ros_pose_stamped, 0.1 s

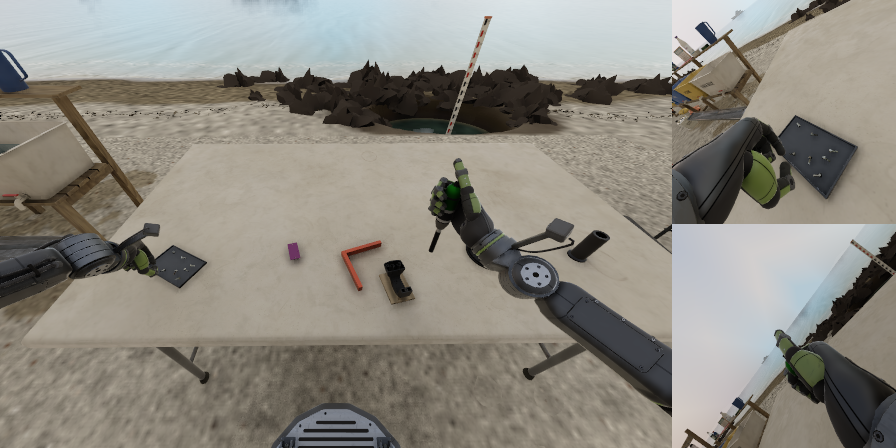R 476 -170 301, 33 93 15, 93 -34 12, 0, tips 66 95 80, 22 45 82, 5 38 74, -11 36 71, -29 47 76. L 467 484 55, 7 -9 -99, -79 -61 0, 3, tips 17 -34 106, 18 -60 108, 7 -44 75, -10 -41 66, -21 -39 60. Base. Head 0 45. Camera 102 1 587, 71 0 -71, 0 -100 0
right_pose: {position: {x: 0.4757, y: -0.1705, z: 0.3015}, orientation: {x: -0.508, y: -0.411, z: -0.643, w: 0.399}}
right_gripper: {position: 0.0000}
right_thumb: {thumb_x: 0.0660, thumb_y: 0.0947, thumb_z: 0.0797}
right_index: {index_x: 0.0217, index_y: 0.0452, index_z: 0.0817}
right_middle: {middle_x: 0.0053, middle_y: 0.0381, middle_z: 0.0743}
right_ring: {ring_x: -0.0110, ring_y: 0.0358, ring_z: 0.0709}
right_little: {little_x: -0.0289, little_y: 0.0471, little_z: 0.0759}
left_pose: {position: {x: 0.4672, y: 0.4837, z: 0.0550}, orientation: {x: 0.896, y: -0.440, z: 0.053, w: 0.026}}
left_gripper: {position: 0.0029}
left_thumb: {thumb_x: 0.0174, thumb_y: -0.0341, thumb_z: 0.1063}
left_index: {index_x: 0.0180, index_y: -0.0602, index_z: 0.1081}
left_middle: {middle_x: 0.0067, middle_y: -0.0438, middle_z: 0.0746}
left_ring: {ring_x: -0.0097, ring_y: -0.0406, ring_z: 0.0660}
left_little: {little_x: -0.0210, little_y: -0.0390, little_z: 0.0596}
base: {forward: 0.0000, left: 0.0000, turn_left: 0.000}
head: {pan: 0.001, tilt: 0.786}

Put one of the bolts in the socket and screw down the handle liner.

right_pose: {position: {x: 0.4756, y: -0.1706, z: 0.3016}, orientation: {x: -0.509, y: -0.413, z: -0.642, w: 0.398}}
right_thumb: {thumb_x: 0.0640, thumb_y: 0.0955, thumb_z: 0.0801}
right_index: {index_x: 0.0217, index_y: 0.0450, index_z: 0.0795}
right_middle: {middle_x: 0.0053, middle_y: 0.0382, middle_z: 0.0720}
right_ring: {ring_x: -0.0110, ring_y: 0.0359, ring_z: 0.0688}
right_little: {little_x: -0.0290, little_y: 0.0476, little_z: 0.0755}
left_pose: {position: {x: 0.4697, y: 0.4750, z: 0.0468}, orientation: {x: 0.942, y: -0.327, z: 0.073, w: 0.026}}
left_thumb: {thumb_x: 0.0175, thumb_y: -0.0346, thumb_z: 0.1064}
left_index: {index_x: 0.0181, index_y: -0.0607, index_z: 0.1080}
left_middle: {middle_x: 0.0066, middle_y: -0.0434, middle_z: 0.0743}
left_ring: {ring_x: -0.0097, ring_y: -0.0407, ring_z: 0.0661}
left_little: {little_x: -0.0208, little_y: -0.0390, little_z: 0.0597}
base: {forward: 0.0000, left: -0.0001, turn_left: 0.000}
